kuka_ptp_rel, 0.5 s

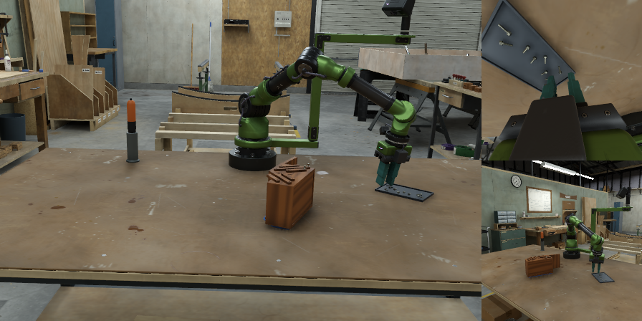R joints -32 55 42 79 -55 82 33, 252 406 33, -13 -12 -98, 36 -93 6, 26. Camera 1688 -30 473, -97 -1 -26, -1 100 3

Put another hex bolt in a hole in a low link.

PTP_REL {A1 -7.03, A2 -0.93, A3 -5.06, A4 0.46, A5 -5.81, A6 0.98, A7 6.66}
GRIP(10.9)
